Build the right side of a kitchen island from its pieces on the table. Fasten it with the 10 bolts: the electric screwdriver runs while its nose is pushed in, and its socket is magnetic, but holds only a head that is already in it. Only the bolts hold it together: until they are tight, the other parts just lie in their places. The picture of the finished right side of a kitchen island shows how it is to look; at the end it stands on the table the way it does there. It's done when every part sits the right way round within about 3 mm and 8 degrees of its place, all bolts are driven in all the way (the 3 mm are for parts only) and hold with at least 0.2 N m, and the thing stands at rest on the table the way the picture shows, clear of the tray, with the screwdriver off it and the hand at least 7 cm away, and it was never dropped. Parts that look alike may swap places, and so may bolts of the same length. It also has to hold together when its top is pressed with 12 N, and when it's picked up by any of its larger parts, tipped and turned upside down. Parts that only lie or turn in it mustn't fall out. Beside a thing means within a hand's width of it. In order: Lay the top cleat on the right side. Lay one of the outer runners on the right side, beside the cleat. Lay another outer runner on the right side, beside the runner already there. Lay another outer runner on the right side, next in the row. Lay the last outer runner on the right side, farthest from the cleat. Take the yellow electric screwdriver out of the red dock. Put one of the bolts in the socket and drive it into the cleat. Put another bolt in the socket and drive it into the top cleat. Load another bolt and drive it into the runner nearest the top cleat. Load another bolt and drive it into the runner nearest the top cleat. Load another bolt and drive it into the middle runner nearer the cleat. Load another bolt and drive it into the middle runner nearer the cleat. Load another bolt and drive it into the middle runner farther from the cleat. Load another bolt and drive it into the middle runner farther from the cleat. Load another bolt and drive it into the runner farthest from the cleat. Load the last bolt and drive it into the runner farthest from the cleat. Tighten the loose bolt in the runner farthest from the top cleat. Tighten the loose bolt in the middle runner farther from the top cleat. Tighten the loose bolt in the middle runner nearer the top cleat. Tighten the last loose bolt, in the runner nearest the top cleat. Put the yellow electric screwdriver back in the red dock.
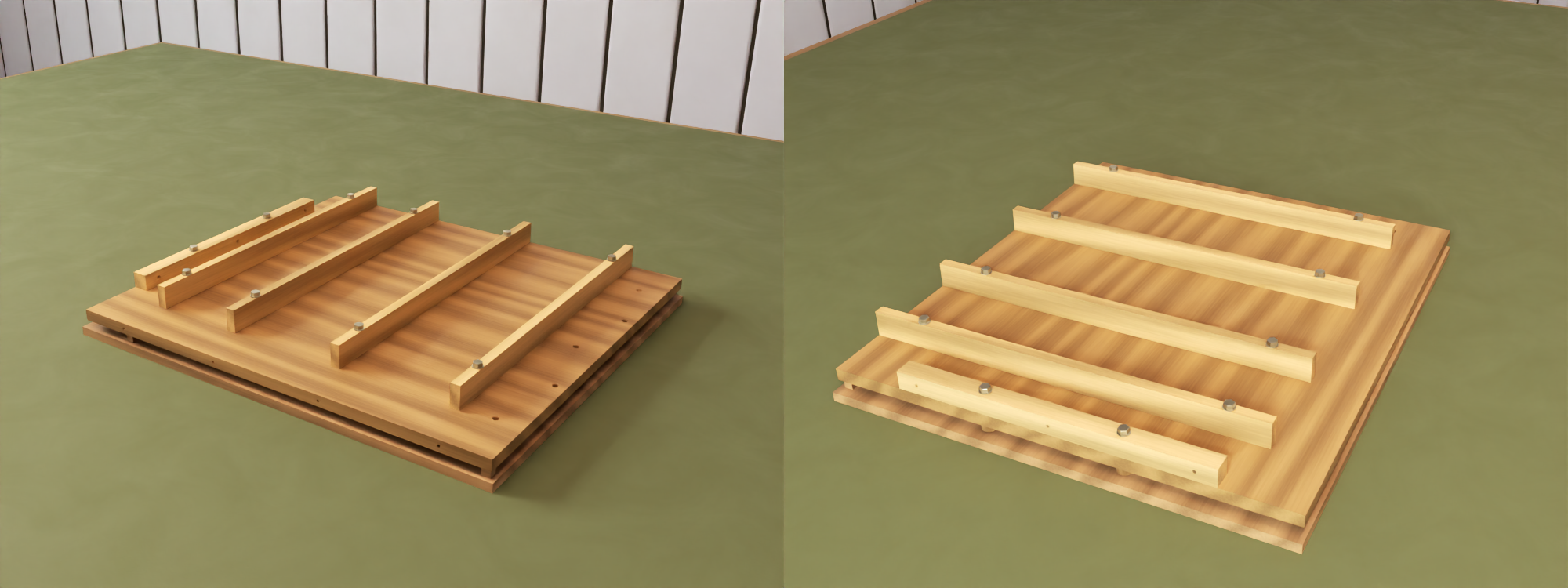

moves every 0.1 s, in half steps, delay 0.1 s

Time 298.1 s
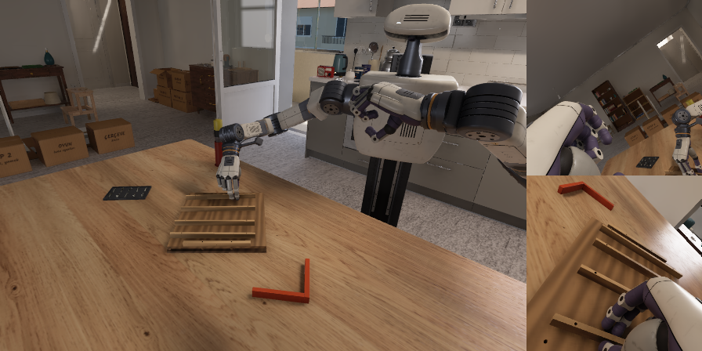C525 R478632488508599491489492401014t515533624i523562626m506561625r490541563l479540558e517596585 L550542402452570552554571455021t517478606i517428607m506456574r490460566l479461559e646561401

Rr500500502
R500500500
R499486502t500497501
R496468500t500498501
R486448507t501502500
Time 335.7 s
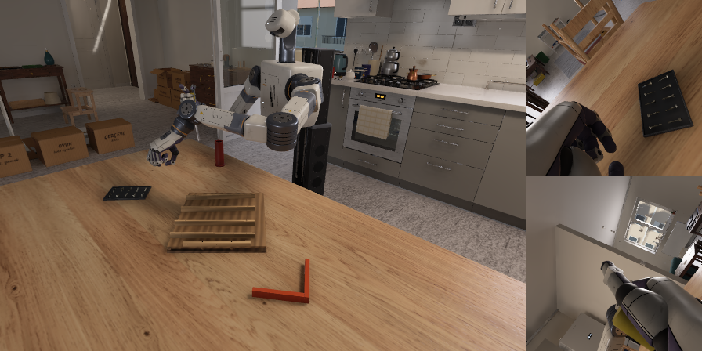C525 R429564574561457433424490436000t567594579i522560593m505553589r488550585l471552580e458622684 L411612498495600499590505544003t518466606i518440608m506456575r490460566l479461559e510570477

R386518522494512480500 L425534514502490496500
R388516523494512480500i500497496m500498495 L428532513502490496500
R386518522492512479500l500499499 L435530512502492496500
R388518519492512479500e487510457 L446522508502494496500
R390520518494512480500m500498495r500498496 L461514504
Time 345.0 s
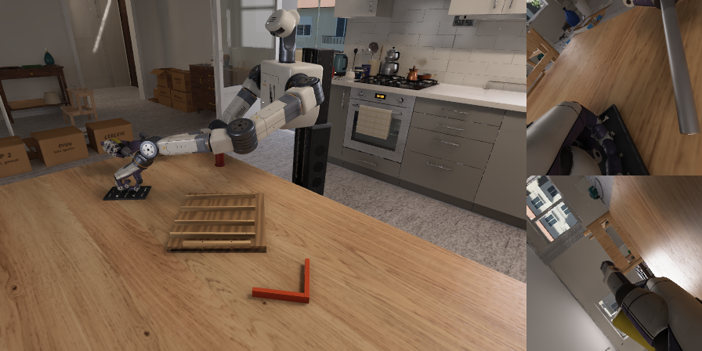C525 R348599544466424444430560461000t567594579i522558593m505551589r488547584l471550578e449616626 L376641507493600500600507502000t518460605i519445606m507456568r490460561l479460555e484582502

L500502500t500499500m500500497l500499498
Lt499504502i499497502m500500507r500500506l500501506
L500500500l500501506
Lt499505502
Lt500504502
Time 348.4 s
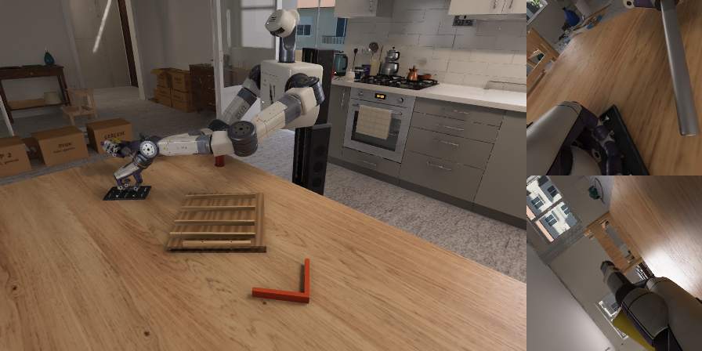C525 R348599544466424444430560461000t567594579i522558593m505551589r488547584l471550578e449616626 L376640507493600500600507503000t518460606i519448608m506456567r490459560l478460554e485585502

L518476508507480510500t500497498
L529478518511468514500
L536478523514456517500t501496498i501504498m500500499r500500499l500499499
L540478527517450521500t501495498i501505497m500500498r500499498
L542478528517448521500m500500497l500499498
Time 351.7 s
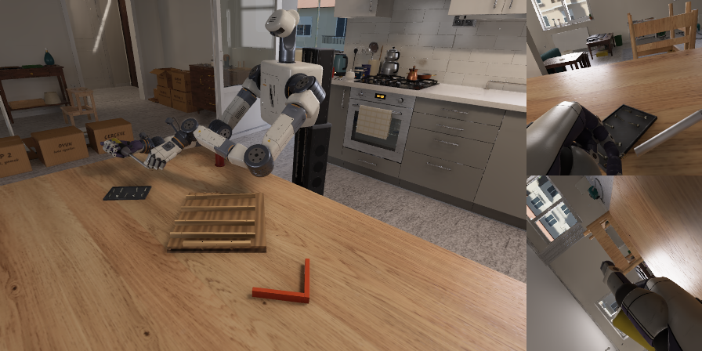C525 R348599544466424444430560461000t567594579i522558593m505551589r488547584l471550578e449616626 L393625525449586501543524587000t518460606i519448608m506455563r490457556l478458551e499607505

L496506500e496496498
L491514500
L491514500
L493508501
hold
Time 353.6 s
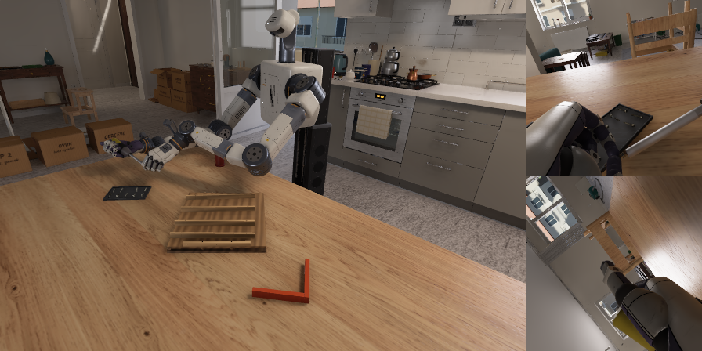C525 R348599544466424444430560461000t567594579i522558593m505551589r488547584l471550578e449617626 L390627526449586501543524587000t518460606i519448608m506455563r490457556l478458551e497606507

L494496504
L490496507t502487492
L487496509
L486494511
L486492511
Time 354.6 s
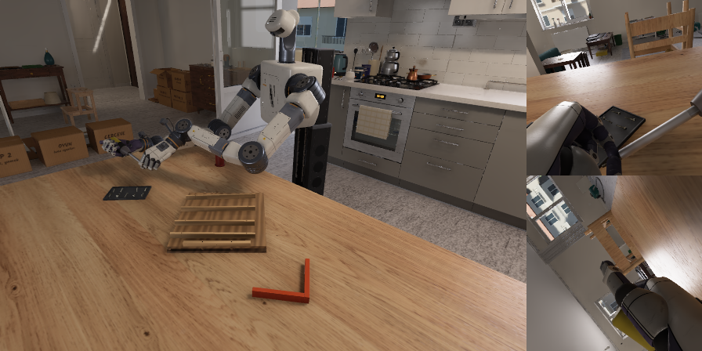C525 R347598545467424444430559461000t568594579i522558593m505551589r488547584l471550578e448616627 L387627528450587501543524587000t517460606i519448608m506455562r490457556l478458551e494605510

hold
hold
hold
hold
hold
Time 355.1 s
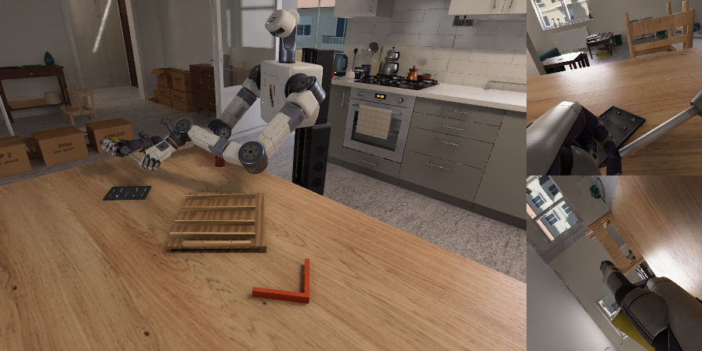C525 R347598545467424444430559461000t568594579i522558593m505551589r488547584l471550578e448616627 L387627528450586501543524587000t517460606i519448608m506455562r490457556l478458551e494605510

hold
hold
L498494504
L502496501
L506496496
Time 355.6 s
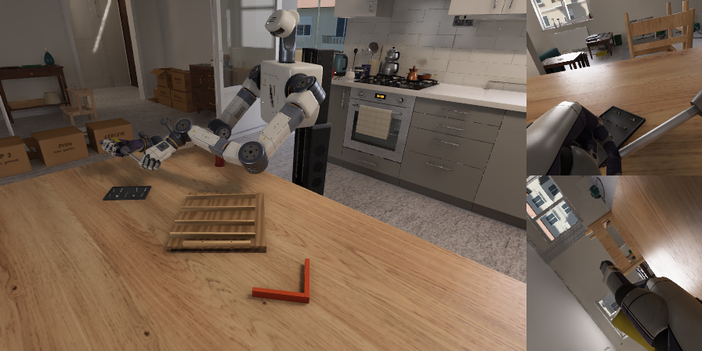C525 R347598544467424444430559461000t568594579i522558593m505551589r488547584l471550578e448616627 L387627528450586501543524587000t517460606i519448608m506455562r490457556l478458551e494606509

L507496494
L507496494
L509498495
L509500495
L509502495
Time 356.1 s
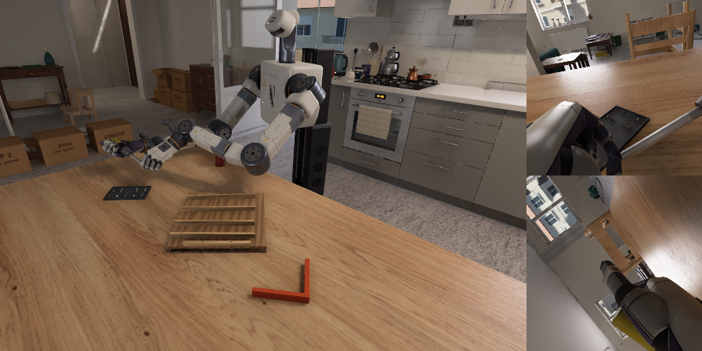C525 R348599544467424444430560461000t568594579i522558593m505551589r488547584l471550578e448617626 L389626526449586501543524587000t517460606i519448608m506455562r490457556l478458551e496606508

Rm500498494 L507504494
L506502496
L505500498
L504500500
Ri501497495
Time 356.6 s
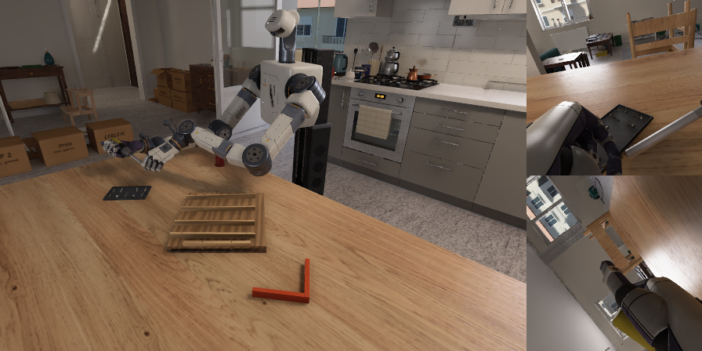C525 R348599544466424444430560461000t568594579i522558593m505551588r488547584l471550578e449617626 L390627526449586501543524587000t517460606i519448608m506455562r490457556l478458551e498607507

hold
hold
Rr500499495
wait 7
L499498502
L497496505e494492499
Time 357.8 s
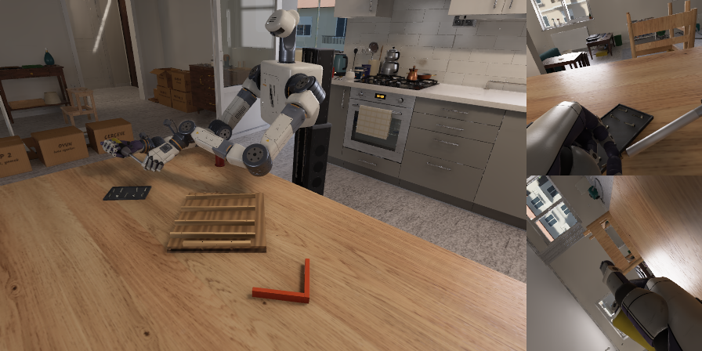C525 R348599544466424444430560461000t568594579i523557593m505550588r488547584l471550578e449617626 L390627526449586501543524587000t517460606i519448608m506455562r490457556l478458551e498607507

L495496506
L495496506
L496496505
L496496505
L494496504
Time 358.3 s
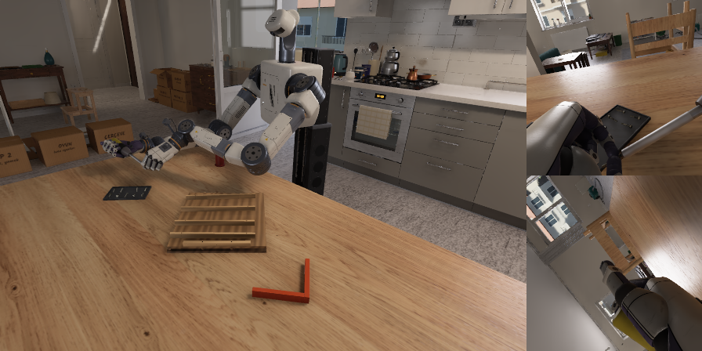C525 R348599544466424444430560461000t568594579i523557593m505550588r488547584l471550578e449616626 L389626527449586501543524587000t517460606i519448608m506455562r490457556l478458551e496606507

L492498507
L490498508
L489496510
Rr500499495 L487494509
L488494512
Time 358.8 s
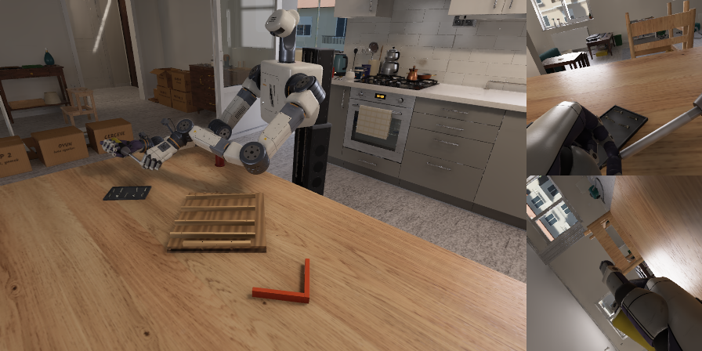C525 R347598544467424444430559461000t568594579i523557593m505550588r488547584l471550578e448616627 L388627528450586501543524587000t517460606i519448608m506455562r490457556l478458551e495605509

L489494510
hold
hold
hold
Lt503489493i503512491
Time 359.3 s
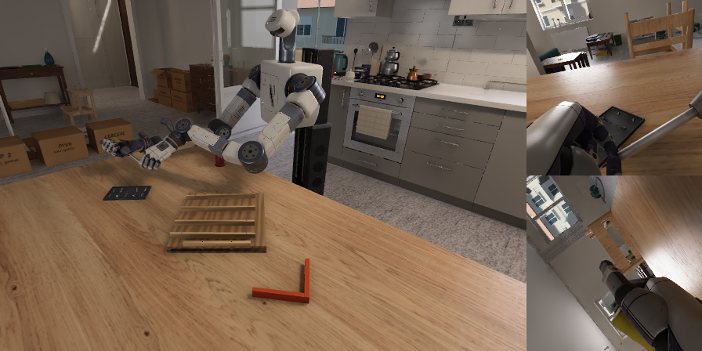C525 R347598544468424444430559461000t568593579i523557593m505550588r488547583l471550578e448616627 L387626528450586501543524587000t517460606i519448608m506455562r490457556l478458551e494605510

Lt503489494
Li503512492m500500501
hold
Li503511492
hold
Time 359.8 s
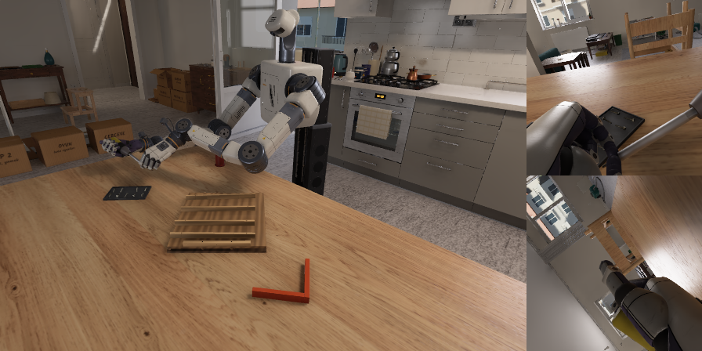C525 R347598544468424444430559461000t568593579i523557593m505550588r488547583l471550578e448616627 L387626528450586501543524587000t517459606i519448609m506455563r490457556l478458551e494605510

Lt503490494
L495494506
hold
Ll501501501
Lt503490495m500500501
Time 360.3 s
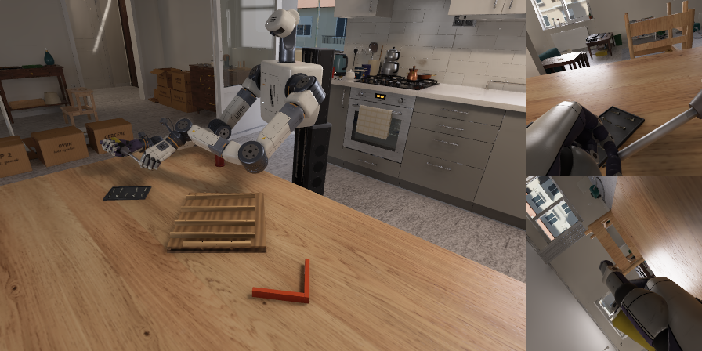C525 R347598544468424444430559461000t569593579i523557593m505550588r488547583l471550578e448616627 L387626529450586501543524587000t517459606i519448608m506455563r490457556l478458551e494605510

Lr500500501
Lt503491495
hold
hold
hold
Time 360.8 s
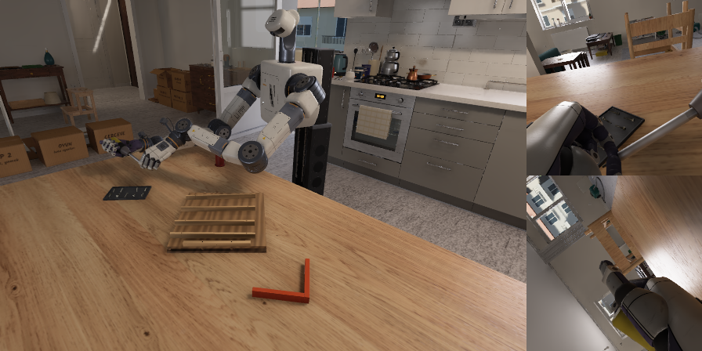C525 R347598544468424444430559461000t569593579i523557593m505550588r488547583l471550578e448616627 L387626529450586501543524587000t517459606i519448608m506455564r490457557l478459552e494605510

Li502510493
hold
hold
Rm500498494 Lr500501500
L496494505i502511492
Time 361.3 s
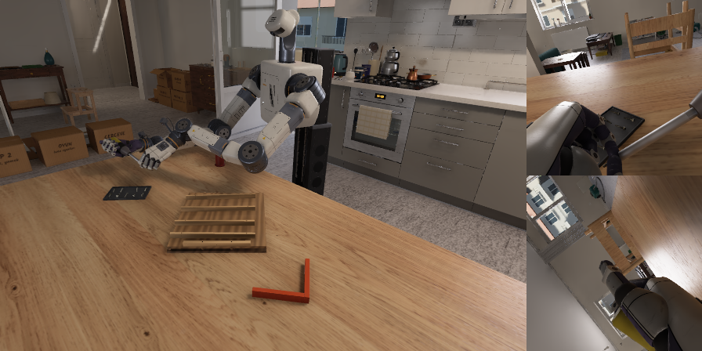C525 R347598545468424444429559461000t569593579i523557593m505550588r488547583l471550578e447616627 L387626528450586501543524587000t518460606i520448608m506455564r490457557l479459552e494605510

L501496503t502490495
L505498498i502512491
Rr500499495 L509498495t503489494r499499499
L510496493
L511498494m500500499l500499499
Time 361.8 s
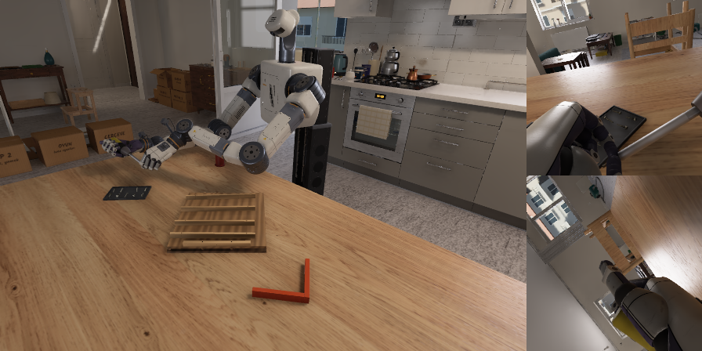C525 R347598544467424444430559461000t569593579i523557593m505550588r488547583l471550578e448616627 L388627528449586501543524587000t518459606i519448608m506455564r490457557l478459552e495606508

L510500493t503488493i503513490
L510502493r500500499
Rr500499495l500499498 L510502493
L510504493
Ri499497495 Lt501488493
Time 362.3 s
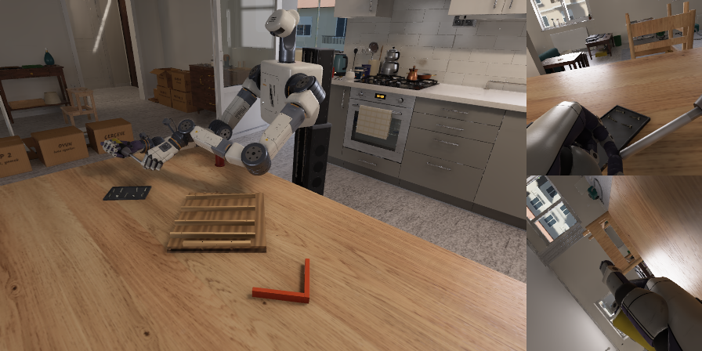C525 R348599544466424444430560461000t568594579i523557593m505550588r488546583l471550578e449616626 L390627526449586501543524587000t519460606i519448608m506455563r490457556l478458551e497606507

L504502500
hold
hold
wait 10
L498500499
L494502499
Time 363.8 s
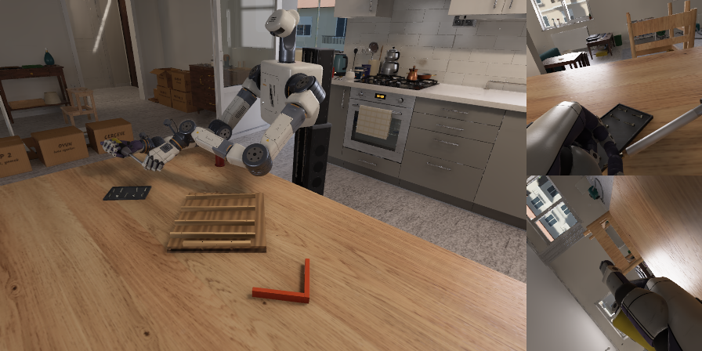C525 R348599544466424444430560461000t568594579i523557592m505550588r488546583l471550578e449616626 L391627526449586501543524587000t519460606i519448608m506455563r490457556l478458551e498607507

L493502501
L493500501
L494498504
L494498504t500488493
L493498506
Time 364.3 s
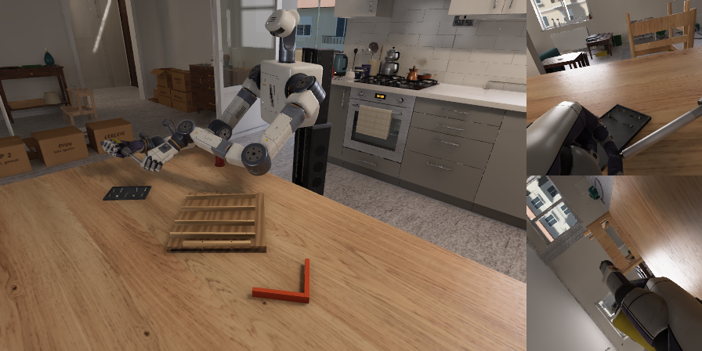C525 R348599544466424444430560461000t568594579i523557592m505550588r488546583l471550578e449616626 L389627526449586501543524587000t519460606i519448608m506455563r490457556l478458551e496606508

L490498508
L489496510
L488494512
L488494512i503514489
L488494512
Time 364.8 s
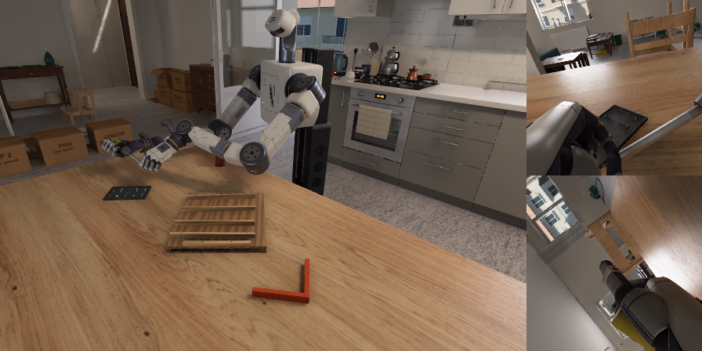C525 R347598544467424444430559461000t569593579i523557592m505550588r488546583l471550578e448616627 L387627527450586501543524587000t517460606i519448608m506455563r490457556l478458551e495606510

hold
hold
Rr500499495
L497492505t504489494
Lt505489494
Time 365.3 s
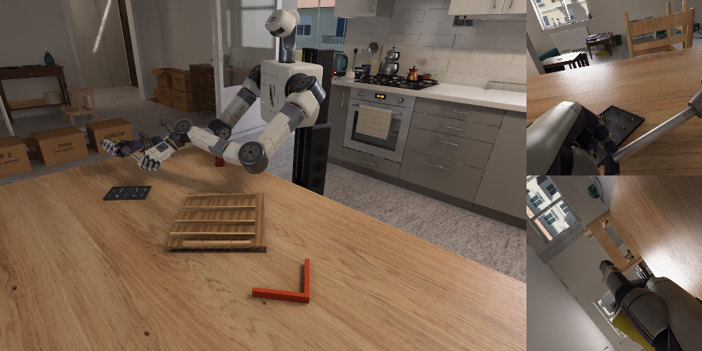C525 R347598544467424443430560460000t568594579i523557592m505550588r488546583l471550578e448616627 L386627528450586501543524587000t515459606i519448608m506455563r490457556l478458551e494606510

hold
Rr500499495
hold
Lt506488493
hold
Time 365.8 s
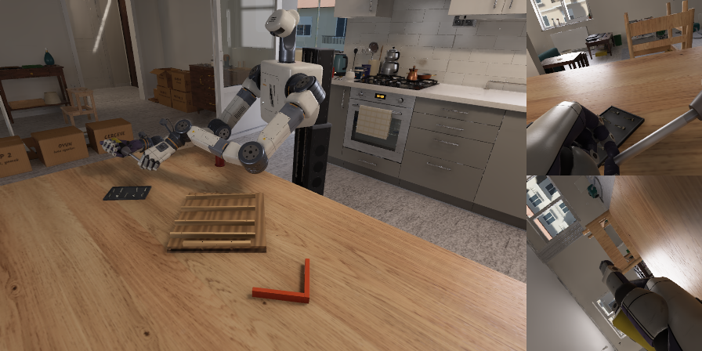C525 R347599544468425443430560460000t568594579i523557593m505549588r488546583l471549578e447616628 L386627528449586501543524587000t515459606i519448608m506455563r490457556l478458551e494606510

L497496507e494492499
L494496508
L492494507
L494496508i503513490
hold
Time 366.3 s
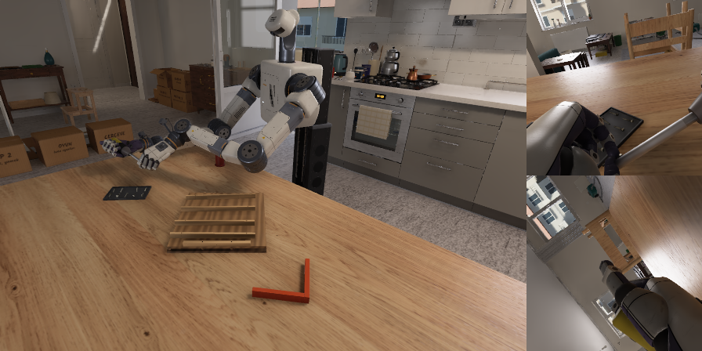C525 R347599544468425443430560460000t568594579i523557593m505549588r488546583l471549578e447616628 L385627528450586501543524587000t515459606i519448608m506455563r490457556l478458551e493605510

Rr500499495 Lt507489494i503512491
Rl500499498 Lt506493496i502509493
Lt506496498i502507495m500500501r500500501l501501501
Lt505498499i501504497m500501503r500501503l501501502
Lm500501504r500501504l501501503
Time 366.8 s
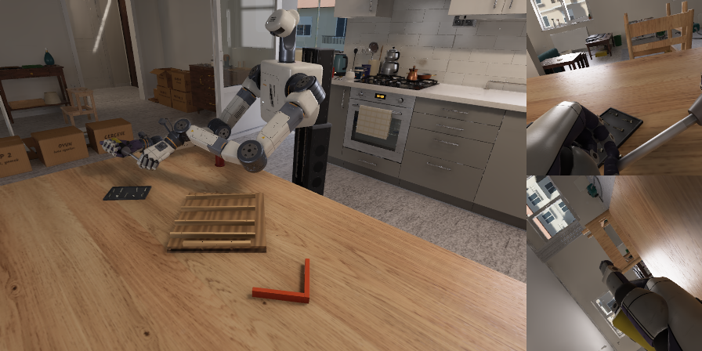C525 R347599544468425442430560460000t568594579i523557593m505549588r489545583l471549577e447616628 L385627528449586501543524587000t515458606i522449608m506455564r490457557l478459552e493605510

Lm500501504l500501503
Lt505498499m500500503r500501502
Lm500500502r500501502l500501502
Ri499497495
L502500505m500500501
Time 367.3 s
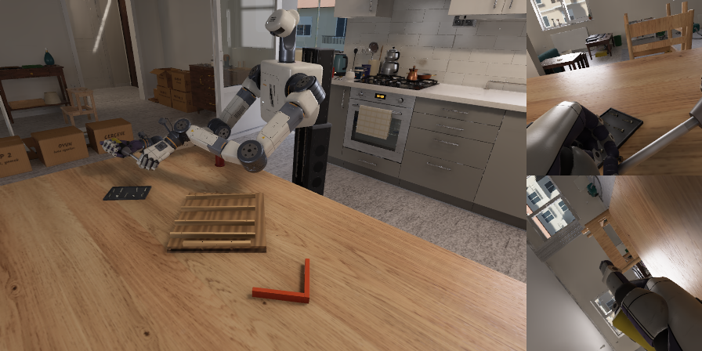C525 R347599544469425442430560460000t568594579i523556593m505549588r489545583l471549577e447616629 L385626528449586501543524587000t514458606i519448608m506456569r490459561l478460556e493604510

L509502500
L515504496
L516504494
Rr500499495 L514502493
L511502494
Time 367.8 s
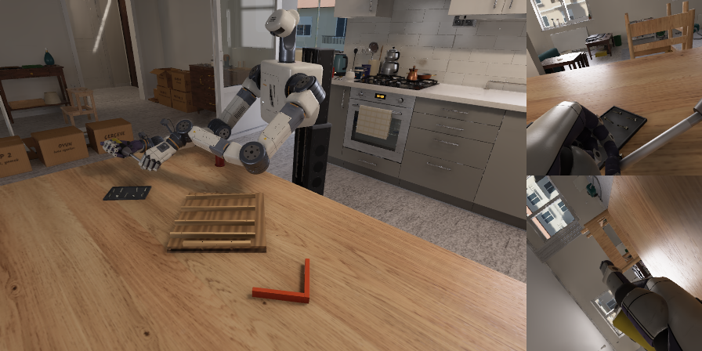C525 R348599544468425443430560460000t568594579i522556592m505549588r489545583l471549577e448616628 L388627527449586501543524587000t518460606i519448608m506456569r490459562l478461556e495606508

L511502494i501504498
L511504496
L509502495t501496498i501505498
L506502496t500495497i500505497r500500499
Li500506497m500500499l501499499
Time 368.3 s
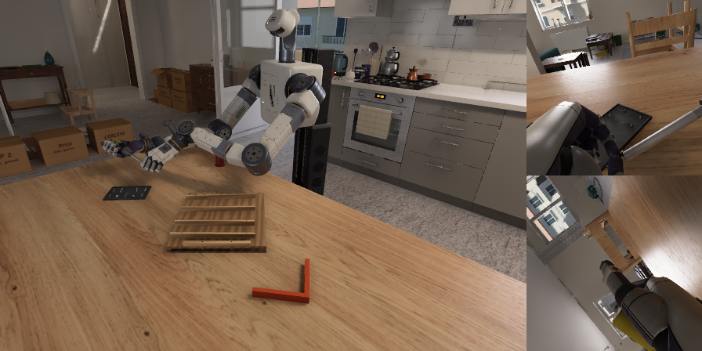C525 R348599544467424444430560460000t568594579i522556592m505549588r489545583l471549578e448616627 L390628526449586501543524587000t519460607i520448608m506456569r490459562l478461556e497606507

Rl500499498 L503500499
L503500499t500496497i501503498
hold
Lm500500501r500500501l500500501
hold
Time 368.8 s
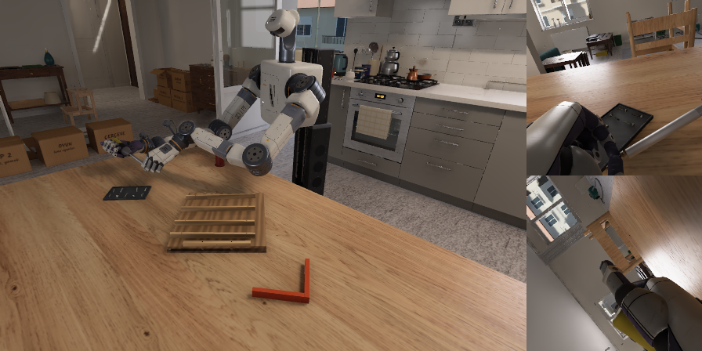C525 R348599544466424444430560461000t568594579i522556592m505549588r489545583l471549578e449616626 L390628525449586501543524587000t519460607i520448608m506456569r490459561l479460555e498606507

hold
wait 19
L502500501i500503499
L516504494501500498500t499496497
L535510487500500496500
L547518498498502481500
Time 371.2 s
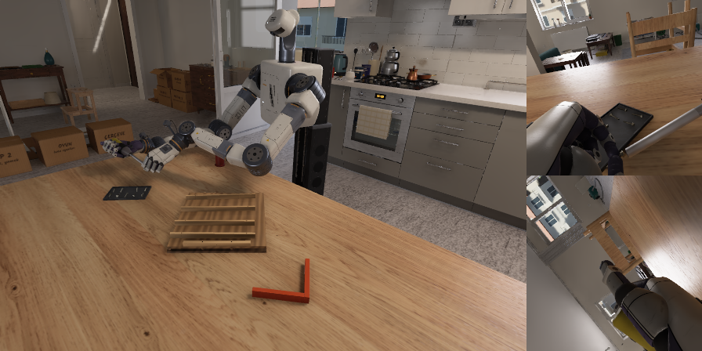C525 R348599544466424444430560461000t568594579i522556592m505549588r489545583l471549578e449616626 L392628525450587501543523587000t519460607i519448608m506456569r490459562l479460556e500607505

L549520523496506465500e494492495
L543520546496510452500
L536520552497510446500t500495497
L531526552496510447500i501504498
L531532547497508450500t501494496r500500499l500500499
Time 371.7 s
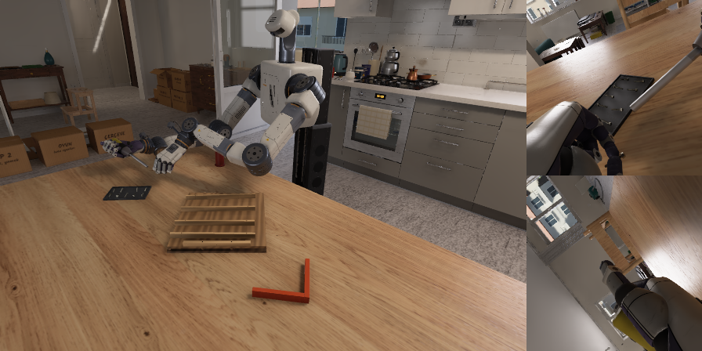C525 R348599544466424444430560461000t568594579i522556592m505549588r489545583l471549578e449617626 L403634532480598501553510584000t518460606i519448608m506456569r490459562l479460556e494605508

L522536532498506466500t501493496i501505497m500500499
L512536517499502482500i501506497
L505528504t501492495i501506496m500500498r500499499l500500499
L502514501i501507496r500499498
L500504500500500500500t501491495m500500498l500500499
